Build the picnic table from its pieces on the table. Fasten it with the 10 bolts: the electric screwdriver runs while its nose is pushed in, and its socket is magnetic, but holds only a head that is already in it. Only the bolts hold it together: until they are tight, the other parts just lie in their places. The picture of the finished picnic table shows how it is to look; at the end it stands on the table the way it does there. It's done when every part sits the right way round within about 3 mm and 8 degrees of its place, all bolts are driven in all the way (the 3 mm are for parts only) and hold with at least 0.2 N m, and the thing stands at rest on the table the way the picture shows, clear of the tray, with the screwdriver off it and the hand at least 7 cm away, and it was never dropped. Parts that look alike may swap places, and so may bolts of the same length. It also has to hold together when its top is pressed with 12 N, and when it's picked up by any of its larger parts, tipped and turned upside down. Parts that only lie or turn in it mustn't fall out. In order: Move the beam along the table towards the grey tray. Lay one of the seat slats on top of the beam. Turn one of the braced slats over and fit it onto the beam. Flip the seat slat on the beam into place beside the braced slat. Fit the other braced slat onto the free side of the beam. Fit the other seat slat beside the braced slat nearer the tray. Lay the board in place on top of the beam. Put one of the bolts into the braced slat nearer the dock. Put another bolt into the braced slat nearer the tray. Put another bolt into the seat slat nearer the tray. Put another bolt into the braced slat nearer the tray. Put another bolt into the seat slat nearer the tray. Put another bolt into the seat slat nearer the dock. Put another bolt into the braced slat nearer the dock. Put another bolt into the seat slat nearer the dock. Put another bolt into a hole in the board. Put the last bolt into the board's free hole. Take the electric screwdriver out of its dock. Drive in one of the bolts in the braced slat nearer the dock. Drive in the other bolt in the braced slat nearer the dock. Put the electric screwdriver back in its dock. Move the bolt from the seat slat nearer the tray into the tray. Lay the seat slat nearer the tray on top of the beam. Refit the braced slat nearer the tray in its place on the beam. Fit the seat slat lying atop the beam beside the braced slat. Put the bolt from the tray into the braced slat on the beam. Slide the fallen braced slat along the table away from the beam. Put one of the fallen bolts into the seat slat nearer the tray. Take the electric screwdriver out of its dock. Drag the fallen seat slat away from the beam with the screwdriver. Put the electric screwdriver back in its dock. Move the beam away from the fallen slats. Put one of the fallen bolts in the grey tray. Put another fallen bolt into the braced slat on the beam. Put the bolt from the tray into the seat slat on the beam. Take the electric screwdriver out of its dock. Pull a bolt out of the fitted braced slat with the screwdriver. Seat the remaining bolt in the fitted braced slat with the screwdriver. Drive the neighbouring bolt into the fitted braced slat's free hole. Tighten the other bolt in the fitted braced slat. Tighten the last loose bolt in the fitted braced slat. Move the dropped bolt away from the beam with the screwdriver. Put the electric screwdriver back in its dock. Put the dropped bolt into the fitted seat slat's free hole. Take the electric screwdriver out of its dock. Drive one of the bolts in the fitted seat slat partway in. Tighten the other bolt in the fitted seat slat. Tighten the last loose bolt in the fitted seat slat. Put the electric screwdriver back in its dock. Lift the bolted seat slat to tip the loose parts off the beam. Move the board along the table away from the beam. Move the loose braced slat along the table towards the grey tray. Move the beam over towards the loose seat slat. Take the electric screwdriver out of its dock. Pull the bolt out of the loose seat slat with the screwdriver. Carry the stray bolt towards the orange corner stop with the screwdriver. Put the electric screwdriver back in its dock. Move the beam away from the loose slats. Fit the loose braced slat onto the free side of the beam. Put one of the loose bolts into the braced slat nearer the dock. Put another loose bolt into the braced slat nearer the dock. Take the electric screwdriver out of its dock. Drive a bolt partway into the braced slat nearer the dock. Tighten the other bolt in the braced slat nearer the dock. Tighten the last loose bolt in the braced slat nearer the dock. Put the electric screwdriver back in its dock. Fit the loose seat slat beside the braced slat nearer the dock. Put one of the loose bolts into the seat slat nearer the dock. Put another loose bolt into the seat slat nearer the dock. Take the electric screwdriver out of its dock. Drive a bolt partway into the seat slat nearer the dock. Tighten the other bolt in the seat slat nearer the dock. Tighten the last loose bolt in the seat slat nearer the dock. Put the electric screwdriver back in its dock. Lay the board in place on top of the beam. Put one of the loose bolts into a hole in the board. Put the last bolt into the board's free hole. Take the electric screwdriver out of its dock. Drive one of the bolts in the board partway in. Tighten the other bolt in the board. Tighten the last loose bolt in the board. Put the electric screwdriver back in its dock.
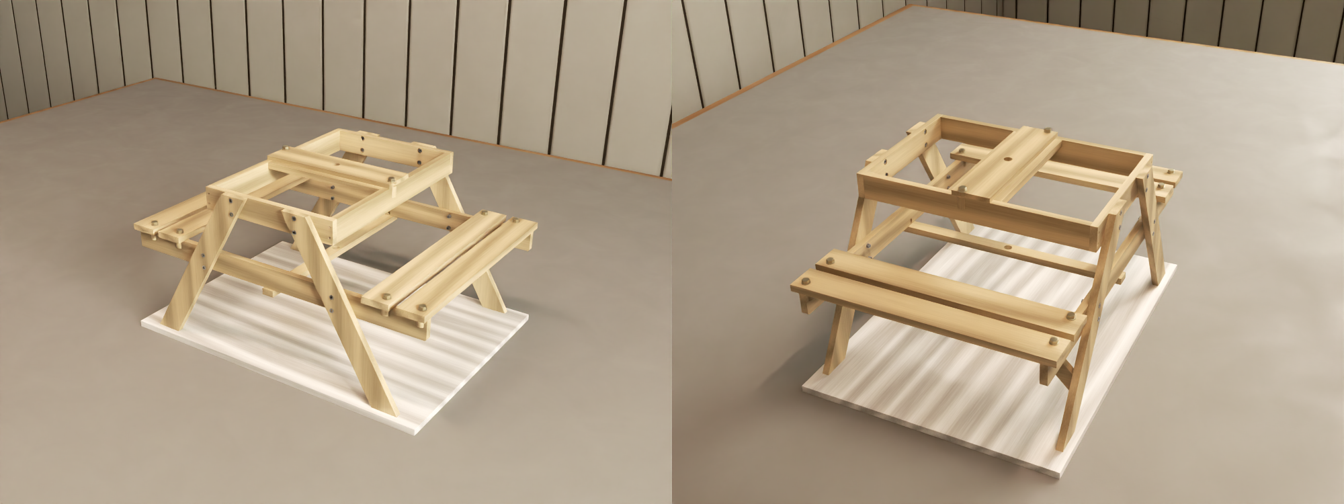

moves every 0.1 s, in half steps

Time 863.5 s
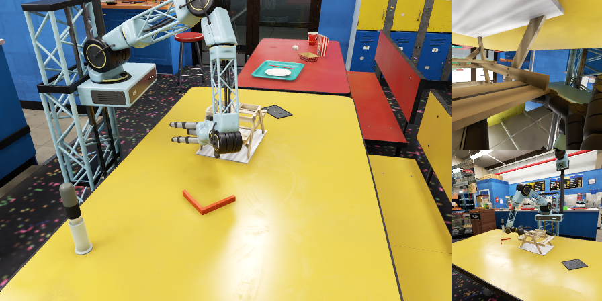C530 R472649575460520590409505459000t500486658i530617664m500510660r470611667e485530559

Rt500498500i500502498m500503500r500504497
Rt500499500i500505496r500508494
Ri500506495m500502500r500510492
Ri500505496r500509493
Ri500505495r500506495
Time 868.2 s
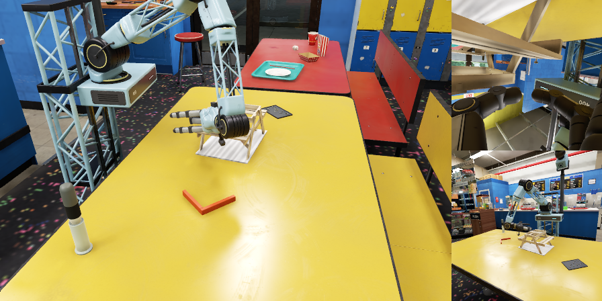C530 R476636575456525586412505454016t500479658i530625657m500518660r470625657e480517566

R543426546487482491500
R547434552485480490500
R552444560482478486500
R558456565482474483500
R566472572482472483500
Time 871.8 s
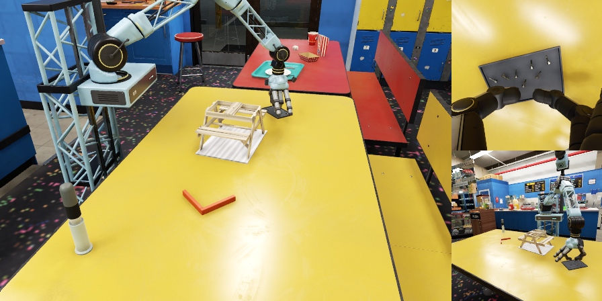C530 R563671674500600499521499402018t500478658i530625657m500520660r470625657e478524655

hold
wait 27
R500504500
R501512498
R501520498
R500526500503498499500
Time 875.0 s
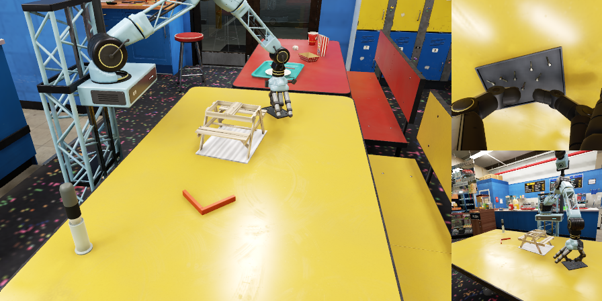C530 R563674673500600499522499402018t500478658i530625657m500520660r470625657e479526655

R498526499
R499516497
R501506498
R503500495
R502500492
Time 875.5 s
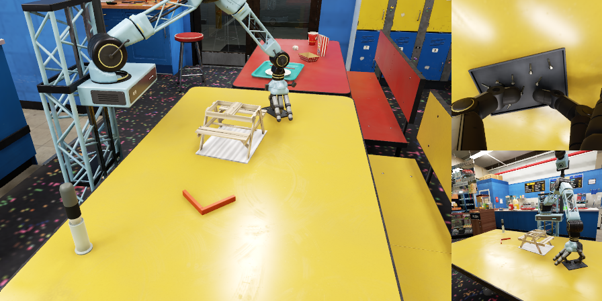C530 R563677673500600500522500403018t500478658i530625657m500520660r470625657e481528654

R501500489
R501500489
R503500490
R501498494
R500494500
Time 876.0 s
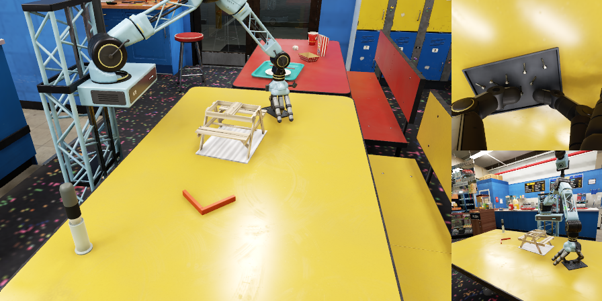C530 R563677671500600500522500402018t500478658i530625657m500520660r470625657e481528653

R499490502t500505500m500496500
R496486500t500506500m500495500
R492480498m500495500
R488472493t500499500m500499500
R488472493t500503498i500497502m500494496r500498501
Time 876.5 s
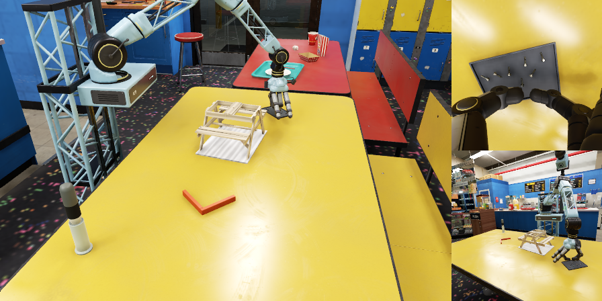C530 R562672670500600500522500402009t500483658i530625657m500515660r470625657e479523652

R491478495t500508496i500494505m500487493r500495504
R495488497t500512493i500493506m500481489r500493506
Rt500510495i500492506m500486493r500492506
Rt500497503i500505496m500507505r500504496
Rt500497503m500507505r500507494
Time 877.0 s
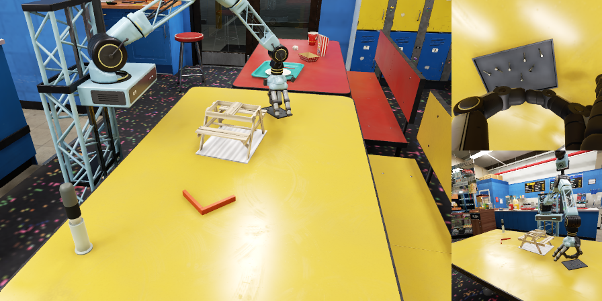C530 R561669670500600500522500402000t500487656i530620661m500508657r470619661e478521652

hold
hold
hold
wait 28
R500498500499498502500
R499496502497496505500
